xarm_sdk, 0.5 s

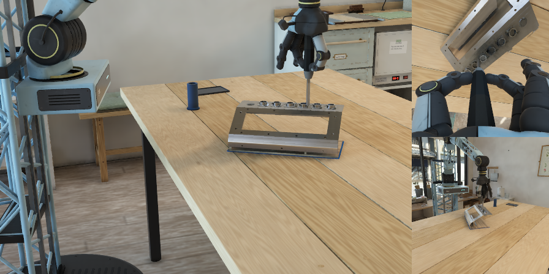R 765 29 225, 0 6 -100, -43 90 5, 21, tips 0 -26 158, 30 95 177, 0 19 160, -30 95 176. Camera 408 -1680 579, 3 95 -31, 100 -4 -3
arm.set_servo_cartesian([765.2, 28.6, 225.1, 177.0, 1.7, -154.9])
arm.set_gripper_position(120)
arm.move_thumb(0.0, -26.1, 157.7)
arm.move_index(30.3, 94.9, 176.5)
arm.move_middle(0.0, 18.6, 159.9)
arm.move_ring(-30.3, 94.6, 176.3)

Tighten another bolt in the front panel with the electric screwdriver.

arm.set_servo_cartesian([765.4, 26.0, 224.1, 175.5, 1.4, -154.9])
arm.set_gripper_position(36)
arm.move_thumb(0.0, -13.7, 151.9)
arm.move_index(30.3, 95.2, 176.4)
arm.move_middle(0.0, -2.2, 148.0)
arm.move_ring(-30.3, 94.6, 175.9)
